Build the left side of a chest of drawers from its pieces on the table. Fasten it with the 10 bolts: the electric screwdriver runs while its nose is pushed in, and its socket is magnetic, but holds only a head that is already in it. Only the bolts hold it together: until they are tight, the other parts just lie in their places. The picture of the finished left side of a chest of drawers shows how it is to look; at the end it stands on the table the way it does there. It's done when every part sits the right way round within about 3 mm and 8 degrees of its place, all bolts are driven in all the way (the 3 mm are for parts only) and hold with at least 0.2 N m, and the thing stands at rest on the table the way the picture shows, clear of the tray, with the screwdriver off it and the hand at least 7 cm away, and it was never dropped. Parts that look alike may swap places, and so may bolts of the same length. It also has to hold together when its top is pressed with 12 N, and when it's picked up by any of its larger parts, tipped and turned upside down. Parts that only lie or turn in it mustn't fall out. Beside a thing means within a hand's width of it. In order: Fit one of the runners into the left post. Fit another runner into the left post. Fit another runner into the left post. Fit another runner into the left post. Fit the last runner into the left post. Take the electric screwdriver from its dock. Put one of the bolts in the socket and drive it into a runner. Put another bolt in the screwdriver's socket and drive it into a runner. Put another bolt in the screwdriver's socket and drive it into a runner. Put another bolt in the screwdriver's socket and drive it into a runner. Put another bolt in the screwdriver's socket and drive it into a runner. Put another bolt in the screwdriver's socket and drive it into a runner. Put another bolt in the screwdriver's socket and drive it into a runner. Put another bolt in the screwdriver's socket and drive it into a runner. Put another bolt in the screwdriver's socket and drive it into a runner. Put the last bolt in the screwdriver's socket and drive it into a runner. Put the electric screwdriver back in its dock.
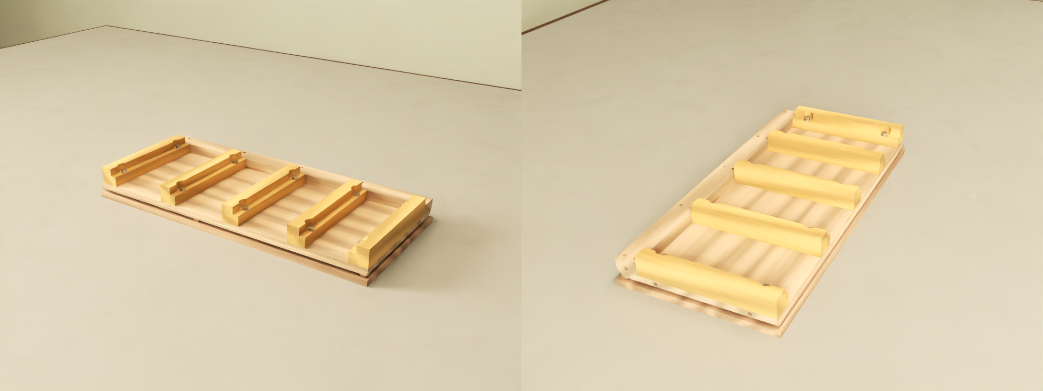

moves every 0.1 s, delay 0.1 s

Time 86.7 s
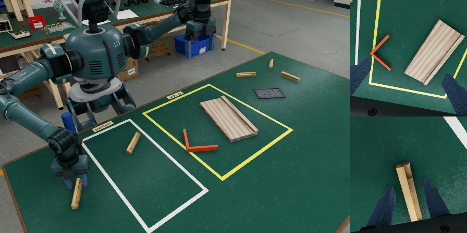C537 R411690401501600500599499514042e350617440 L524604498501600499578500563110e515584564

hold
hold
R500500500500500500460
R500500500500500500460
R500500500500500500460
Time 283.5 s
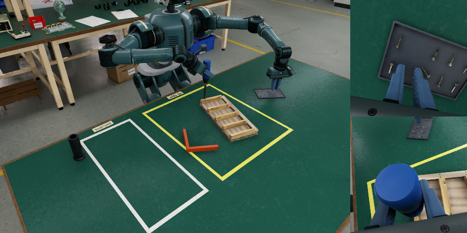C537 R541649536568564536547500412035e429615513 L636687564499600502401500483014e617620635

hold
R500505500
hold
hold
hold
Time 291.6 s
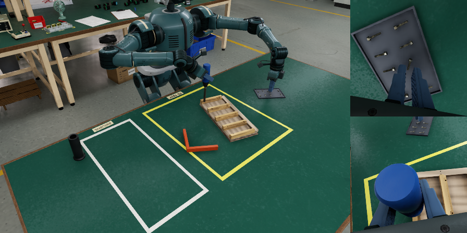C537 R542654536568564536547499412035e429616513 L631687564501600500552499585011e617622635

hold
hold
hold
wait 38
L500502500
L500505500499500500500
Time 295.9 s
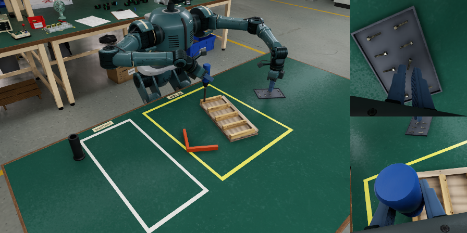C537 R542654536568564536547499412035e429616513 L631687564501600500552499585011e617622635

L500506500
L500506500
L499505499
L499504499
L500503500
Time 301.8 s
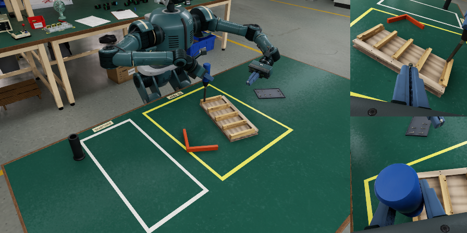C537 R542653536568564536547501412035e430616513 L589660534434543438431499572002e617635642

R504500490508500503500
R505500489509500503500
R505501489509500503500
R504501489508501503500
R504502489509501503500
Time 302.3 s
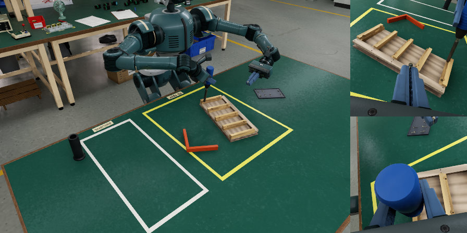C537 R544653530563561548547519414035e435619511 L589660534434543438431499572002e617635642

R504502490509500503500
R503503490508500504500
R504503490508500504500
R503502492507500503500
R501498497
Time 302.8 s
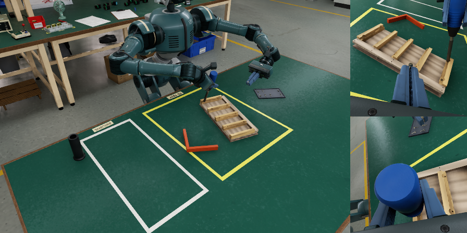C537 R546654525560556557545535418035e440621510 L589660534434543438431499572002e617635642

R500495500
R500492500
R501488499
R504482499500501499500
R511475499499502497500
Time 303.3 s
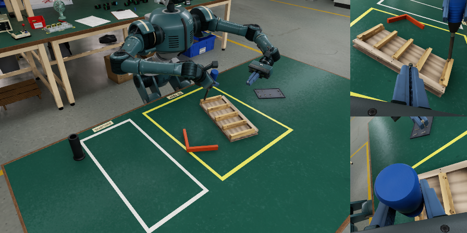C537 R546650524560556557545536418035e441621510 L589660533434543438431499572002e617635642

R519469500498503496500e510486500
R526466502498504494500
R532465503497506492500
R535467503496506491500
R537468503496506491500
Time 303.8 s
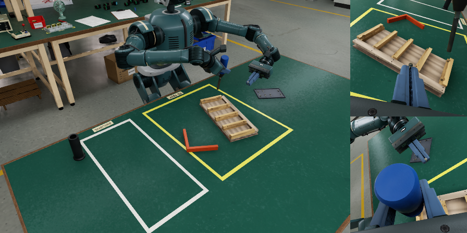C537 R562632525571551549541526413035e450613510 L589659534434543438431499572002e617636642

R538470503497507491500
R537473502496507491500
R533479502496506492500
R528486503497505493500e517491503
R521496503498504495500
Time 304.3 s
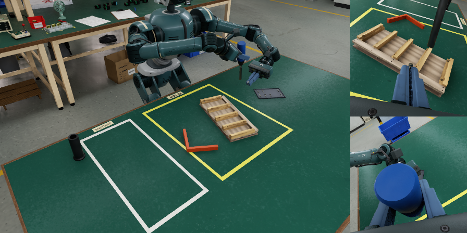C537 R580620526582543538535515408035e460609511 L589660534434543438431499572002e617636642

R514504502499503497500
R507508501
R503506501
R501505501
R501505502
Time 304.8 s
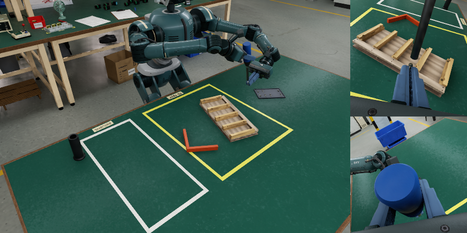C537 R586622527585540535532513406035e464608512 L589660534434543438431499572002e617635642

R501504501
R501503501
R501502501
hold
R500500500 L500499500
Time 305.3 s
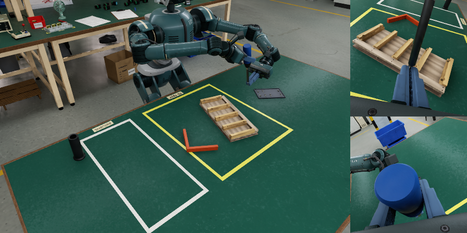C537 R586624528585540535532513406035e465609511 L589660534434543438431499572002e617635642

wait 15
R500500500
R500500499500500499500
R500500498
R500500498
R501500498
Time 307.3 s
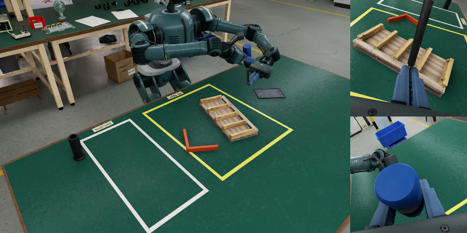C537 R586624527585539535533513406035e465610511 L589660533435543438431499572002e617635642

hold
R501500500
R500501501
R500501502
R500503502
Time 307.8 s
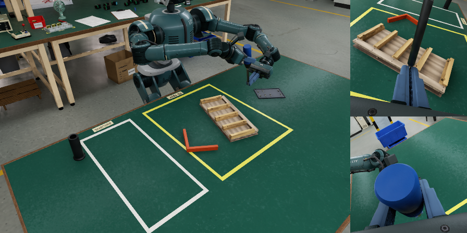C537 R586624527585539535532513406035e465610511 L589660534435544438431499572002e617635642

R501504502
R502506502
R502506502
R502505502
R501504502
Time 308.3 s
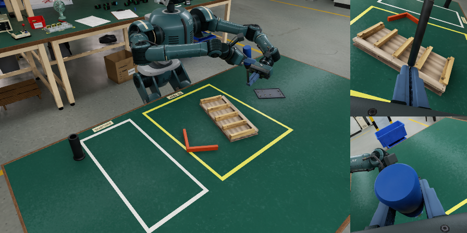C537 R587626528585539535532513406035e465611511 L589660534435544438431499572001e617635642

hold
R500502501
R500499500
R499497500
hold
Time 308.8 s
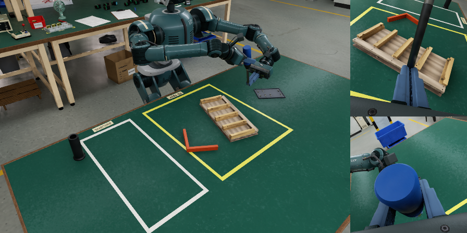C537 R586625527585539535532513406035e465611511 L589660534435544438431499572001e617635642

hold
hold
hold
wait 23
L500500500499500500514
L500500500499500500513
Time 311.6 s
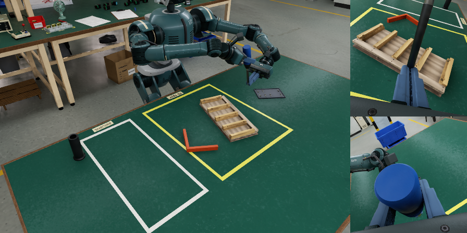C537 R586625528585539535532512406035e465611511 L589660533435543438431500572005e617635642

hold
R501499500
L500500501
L502499502
R498499500499500501500 L506498505501500500500
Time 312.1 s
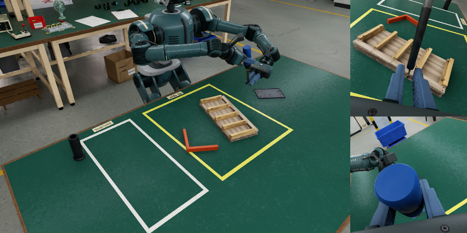C537 R586625528585540535532513406035e465611511 L589659534434543438431500573014e617635642

R495500499498500502500 L510495509
R489503497496500504500 L514494512503499499500
R480509495493500507500 L519497514509497498500
R475514493491501509500 L523502515516494496500
R473522494490500511500 L526507514524491493500
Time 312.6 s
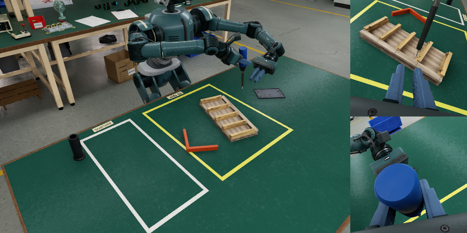C537 R580629526581549531531507405035e461607511 L597658539438551440429494570014e619632645

R476527494490500510500 L529512513529488491500
R482528495493500507500e490494501 L530515512530486490500e497469484
R489524498496500505500 L531519513530484488500
R494519499 L531521513529482486500
R498514500 L530523513527481485500
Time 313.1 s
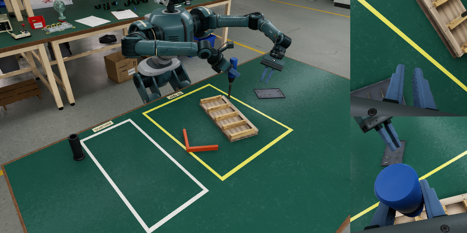C537 R570643524573564523531499405035e455604512 L615667546468589469409480536014e617615637

R499509500 L530525514525481484500
R500504500 L528526514522482485500
R500501500 L522527511517486487500
L515526508512490490500
L507523505506494494500
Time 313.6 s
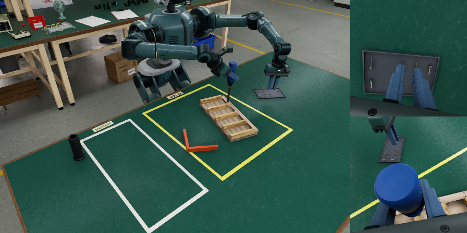C537 R570646524573564523531499405035e455605511 L627680552496600498400496504014e613612627

L503519502
L501513500501500499500
L501507499
hold
hold
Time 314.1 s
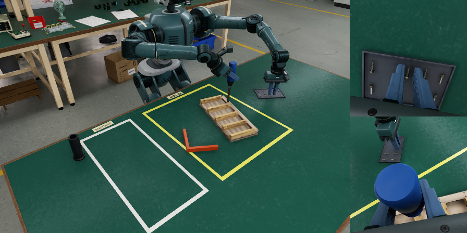C537 R570646524573564523531499405035e455605511 L629687552500600502400500500014e612616623

L499500501
hold
L500500500
hold
hold
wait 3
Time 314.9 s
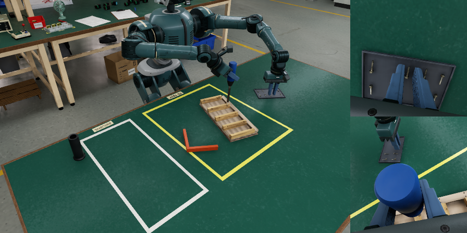C537 R570646524573564523531499405035e455605511 L629688552500600502400500500014e612616624

hold
hold
hold
hold
hold
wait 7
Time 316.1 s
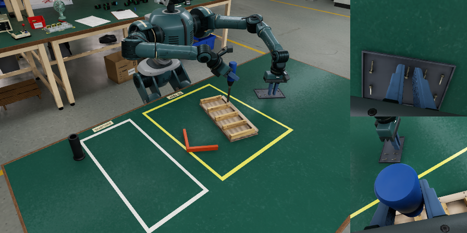C537 R570646524573564523531499405035e455605511 L629688552500600502400500500014e612616624

hold
hold
hold
hold
hold
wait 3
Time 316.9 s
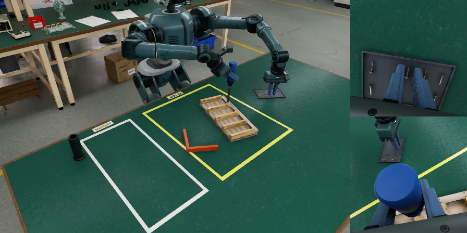C537 R570646524573564523531499405035e455605511 L629688552500600502400500500014e612616624

hold
hold
hold
hold
hold
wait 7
